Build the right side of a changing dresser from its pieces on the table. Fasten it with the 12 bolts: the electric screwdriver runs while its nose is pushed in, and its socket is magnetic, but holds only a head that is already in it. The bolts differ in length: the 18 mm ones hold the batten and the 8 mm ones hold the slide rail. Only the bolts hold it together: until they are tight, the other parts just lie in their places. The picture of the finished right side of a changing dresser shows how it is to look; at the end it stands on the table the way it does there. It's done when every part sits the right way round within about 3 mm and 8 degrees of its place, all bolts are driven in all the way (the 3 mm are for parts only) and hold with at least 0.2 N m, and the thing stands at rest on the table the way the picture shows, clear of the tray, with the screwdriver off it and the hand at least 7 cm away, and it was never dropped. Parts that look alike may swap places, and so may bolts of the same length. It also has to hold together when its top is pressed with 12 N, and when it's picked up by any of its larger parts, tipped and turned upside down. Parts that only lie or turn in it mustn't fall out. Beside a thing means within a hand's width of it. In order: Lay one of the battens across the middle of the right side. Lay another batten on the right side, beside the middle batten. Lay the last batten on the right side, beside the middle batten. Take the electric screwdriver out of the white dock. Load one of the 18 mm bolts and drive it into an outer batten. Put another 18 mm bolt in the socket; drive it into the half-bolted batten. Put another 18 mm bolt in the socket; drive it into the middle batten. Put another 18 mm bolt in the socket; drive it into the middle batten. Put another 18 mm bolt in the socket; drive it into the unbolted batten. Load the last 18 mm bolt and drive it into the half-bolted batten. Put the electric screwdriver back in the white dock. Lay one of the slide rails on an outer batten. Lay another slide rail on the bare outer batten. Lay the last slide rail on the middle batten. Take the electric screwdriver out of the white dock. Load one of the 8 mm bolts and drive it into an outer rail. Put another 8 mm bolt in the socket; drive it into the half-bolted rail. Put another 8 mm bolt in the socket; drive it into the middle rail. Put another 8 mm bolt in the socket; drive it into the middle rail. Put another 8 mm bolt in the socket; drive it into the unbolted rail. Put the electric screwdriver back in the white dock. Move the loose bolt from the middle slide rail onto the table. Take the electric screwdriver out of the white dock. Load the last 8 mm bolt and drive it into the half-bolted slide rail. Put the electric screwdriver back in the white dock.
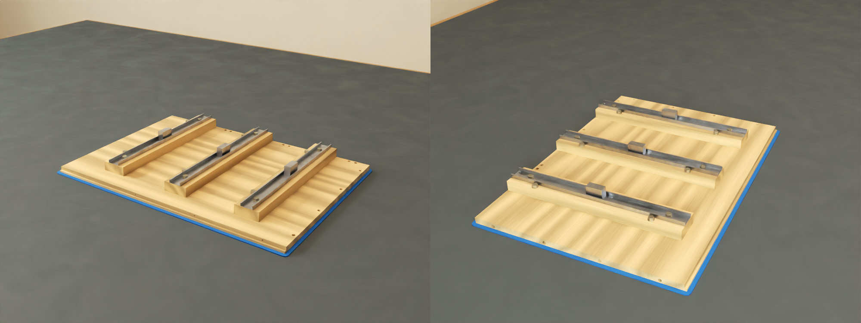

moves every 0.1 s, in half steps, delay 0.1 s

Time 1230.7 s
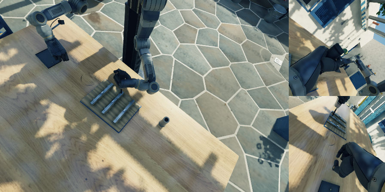C563 R406703400499600500567500426001t518535607i518559608m506544574r490540566l479539560e420667483 L487674366430493571570514570000t536437602i519465571m505466571r491471567l479471565e524671422

L503502501
L503502501
L501504502
hold
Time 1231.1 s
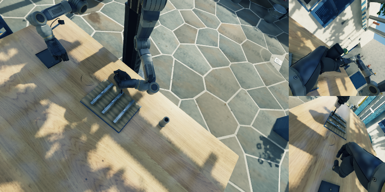C563 R406703400499600500567500426001t518535607i518559608m506544574r490540566l479539560e420667483 L487675366430493571570513570000t536437603i520465571m505466571r491471567l479471565e524671421

L501500502
L501500504
hold
hold
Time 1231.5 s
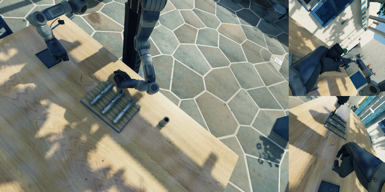C563 R406703400499600500567500426001t518535607i518559608m506544574r490540566l479539560e420667483 L487676366430493571570514570000t536437603i520465571m505466571r491471567l479471565e524671421

L501500504
Lm501490488
L501500502
hold
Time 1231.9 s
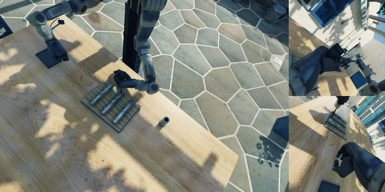C563 R406703400499600500567500426001t518535607i518559608m506544574r490540566l479539560e420667483 L487676367430494571570514570000t536437603i520465571m506466571r491471567l479471565e524671421

Lm500490488r499488487
hold
hold
hold
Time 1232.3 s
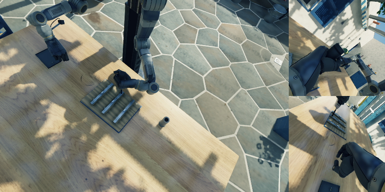C563 R406703400499600500567500426001t518535607i518559608m506544574r490540566l479539560e420667483 L487676367430494571570514570000t536437603i520465571m506466571r491470567l479471565e524671421

hold
hold
Li502491486
hold
Lm499490488
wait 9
Lm500490488
Li501491486
hold
hold
hold
hold
hold
hold
Ll500488481
hold
hold
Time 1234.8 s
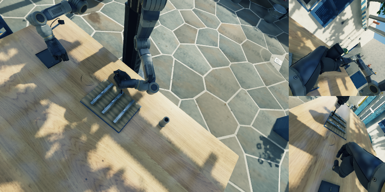C563 R406703400499600500567500426001t518535607i518559608m506544574r490540566l479539560e420667483 L487676367430494571570514570000t536437602i519465571m505466571r491470567l479471565e524671421

hold
Ll499488481
Lr499489486
Lm500490489
hold
hold
hold
hold
hold
hold
Li502491486
Lm500490488
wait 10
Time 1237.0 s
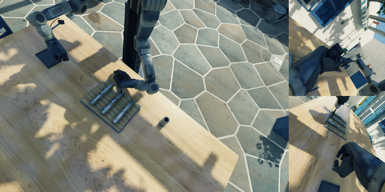C563 R406703400499600500567500426001t518535607i518559608m506544574r490540566l479539560e420667483 L487676367430494571570514570000t536437602i520465571m506466571r491471567l479471565e524671421

L501502502r498488487
L501506502
L501508502
L501508502
